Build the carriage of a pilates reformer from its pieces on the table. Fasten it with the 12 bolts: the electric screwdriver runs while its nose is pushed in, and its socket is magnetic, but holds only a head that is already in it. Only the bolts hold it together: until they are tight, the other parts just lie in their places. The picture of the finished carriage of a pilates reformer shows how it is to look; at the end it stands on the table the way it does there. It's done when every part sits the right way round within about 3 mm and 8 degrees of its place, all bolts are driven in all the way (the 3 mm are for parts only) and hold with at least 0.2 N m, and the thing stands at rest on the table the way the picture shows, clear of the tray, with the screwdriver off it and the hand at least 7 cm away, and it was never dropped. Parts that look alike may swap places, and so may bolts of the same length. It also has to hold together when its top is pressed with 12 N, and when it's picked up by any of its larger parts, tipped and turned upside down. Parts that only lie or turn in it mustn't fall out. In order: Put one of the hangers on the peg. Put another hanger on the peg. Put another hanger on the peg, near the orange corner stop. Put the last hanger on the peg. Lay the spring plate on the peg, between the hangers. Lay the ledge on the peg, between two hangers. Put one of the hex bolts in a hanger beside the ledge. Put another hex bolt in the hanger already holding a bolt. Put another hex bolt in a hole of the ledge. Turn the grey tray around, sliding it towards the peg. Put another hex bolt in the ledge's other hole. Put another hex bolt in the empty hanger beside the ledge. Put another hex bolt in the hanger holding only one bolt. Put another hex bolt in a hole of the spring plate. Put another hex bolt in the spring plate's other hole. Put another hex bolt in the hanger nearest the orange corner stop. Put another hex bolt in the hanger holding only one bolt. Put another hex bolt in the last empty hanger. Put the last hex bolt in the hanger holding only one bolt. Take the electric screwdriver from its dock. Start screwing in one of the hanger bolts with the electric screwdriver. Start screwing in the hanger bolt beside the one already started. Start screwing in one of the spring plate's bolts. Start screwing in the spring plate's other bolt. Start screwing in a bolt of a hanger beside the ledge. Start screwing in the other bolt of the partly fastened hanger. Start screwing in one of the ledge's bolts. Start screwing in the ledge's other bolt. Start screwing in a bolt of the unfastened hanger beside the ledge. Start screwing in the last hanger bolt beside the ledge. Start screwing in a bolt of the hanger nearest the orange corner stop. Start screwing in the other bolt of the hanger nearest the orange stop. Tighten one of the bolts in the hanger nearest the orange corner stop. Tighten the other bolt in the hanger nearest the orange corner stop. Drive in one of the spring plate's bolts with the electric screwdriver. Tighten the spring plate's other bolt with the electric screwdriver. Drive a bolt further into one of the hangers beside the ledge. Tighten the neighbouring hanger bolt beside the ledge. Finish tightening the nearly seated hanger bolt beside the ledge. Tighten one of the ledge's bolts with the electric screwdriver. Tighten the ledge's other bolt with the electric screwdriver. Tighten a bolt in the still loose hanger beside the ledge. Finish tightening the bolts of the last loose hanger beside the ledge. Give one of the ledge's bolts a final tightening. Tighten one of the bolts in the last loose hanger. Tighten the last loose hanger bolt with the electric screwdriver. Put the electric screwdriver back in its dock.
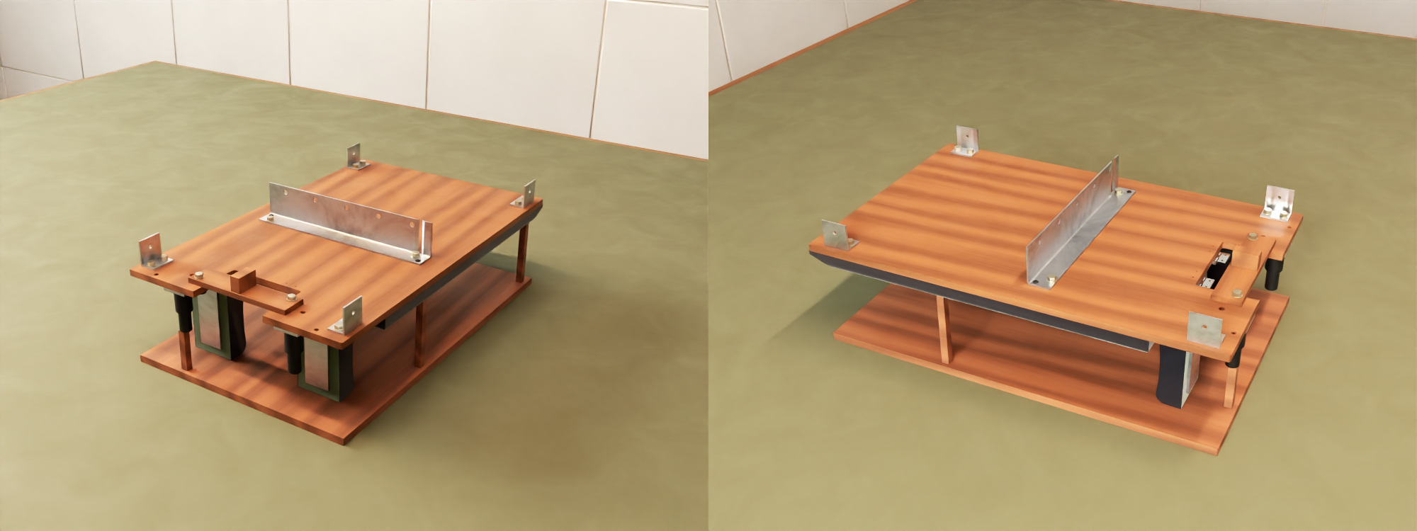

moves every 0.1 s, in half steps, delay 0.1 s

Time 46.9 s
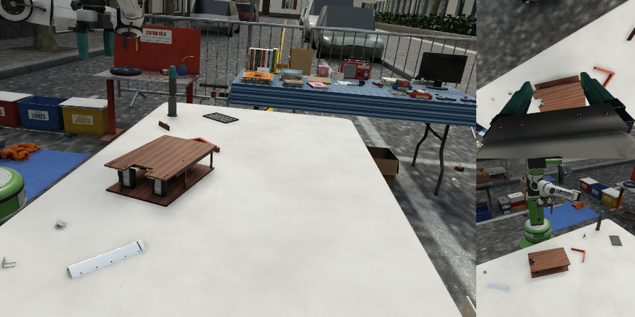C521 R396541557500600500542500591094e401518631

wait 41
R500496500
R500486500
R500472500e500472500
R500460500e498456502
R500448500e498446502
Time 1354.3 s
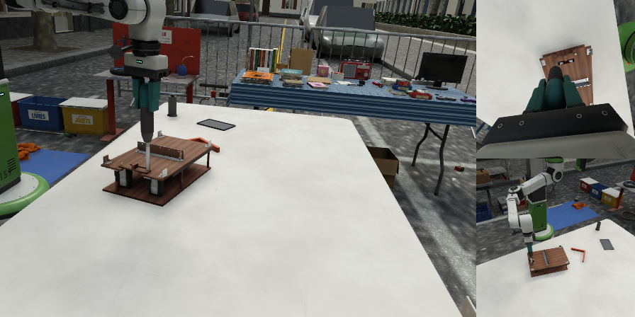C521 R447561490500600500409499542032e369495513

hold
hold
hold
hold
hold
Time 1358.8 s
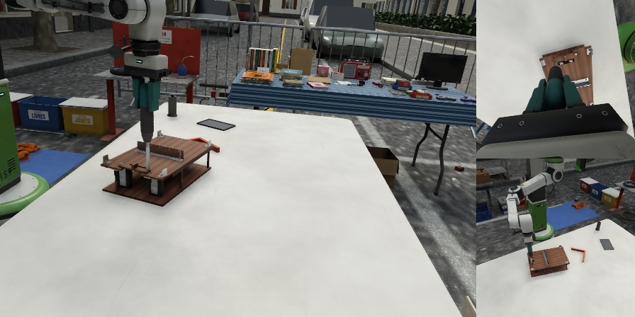C521 R447561490499600501409499542032e369495513

R500498500
R500494500
R498486500
R498476500
R493468503
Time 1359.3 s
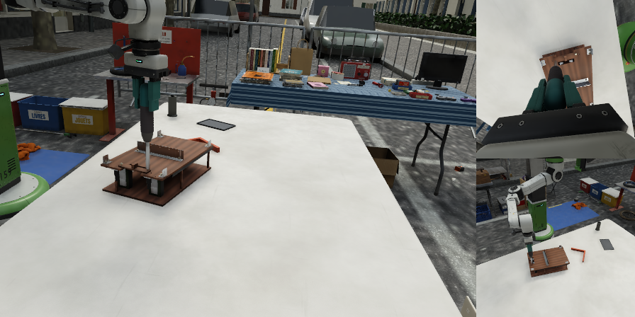C521 R447561490500600500409499542032e368495513

R487466506
R478466508
R474468510
R469476515
R463484516
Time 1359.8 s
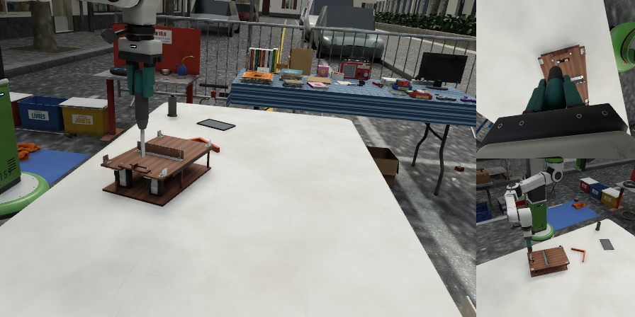C521 R444553491500600500409500542032e363491512

R459494515e457510503
R461504516
R467512515
R472518511
R476520508
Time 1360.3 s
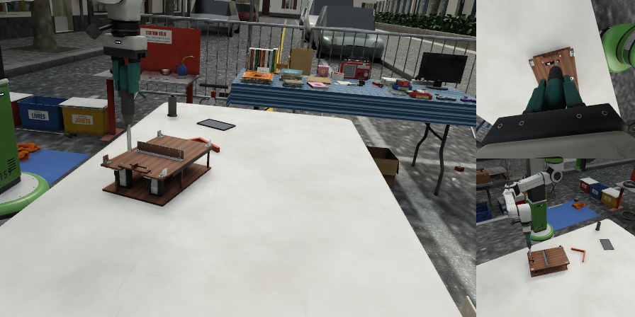C521 R433552496500600500409500542032e352493513

R485516505
R491508505
hold
hold
R500498500
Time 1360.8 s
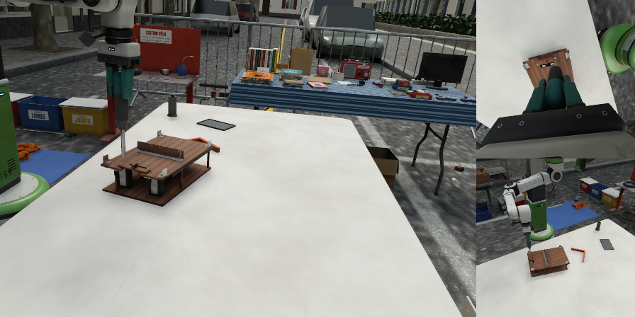C521 R429556497500600500409500542032e349495514

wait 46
R495498493
R490500486
R492504488
R497510495
R500512500
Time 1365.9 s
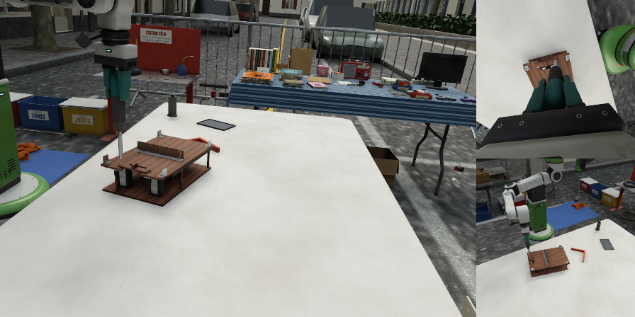C521 R428557495500600500409500542032e348495514

R500510500
R500506500
R500502500
R500502500
hold
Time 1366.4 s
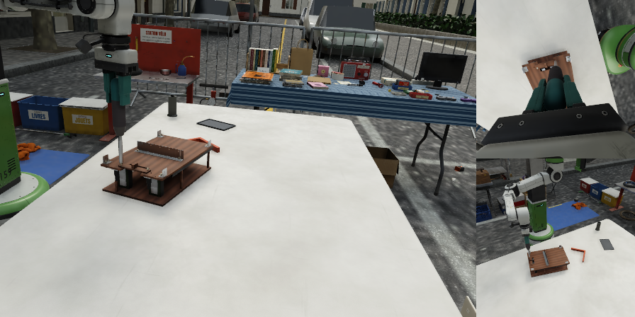C521 R428560495500600500409500542032e348497514

R498500500
R498502500500500500500
hold
hold
R500500500500500500500
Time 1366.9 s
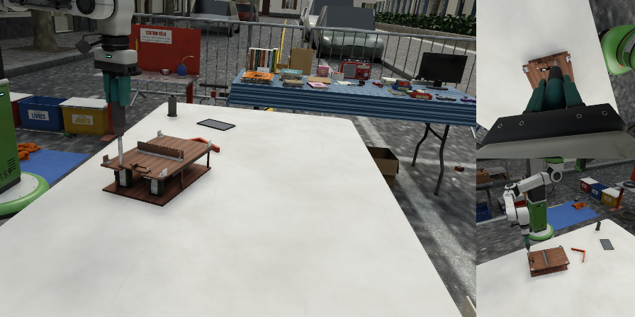C521 R428560495500600500409500542032e348497514

hold
hold
hold
hold
hold
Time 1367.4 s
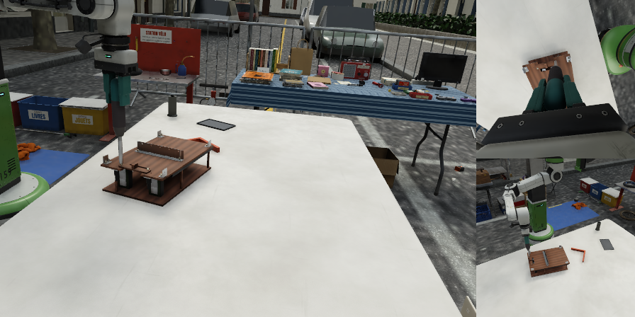C521 R428560495500600500409500542032e348497514

R500500500500498500500
R500500500500468500500
R500500498500432500500
R500500498500412500500
R502500500500412500500
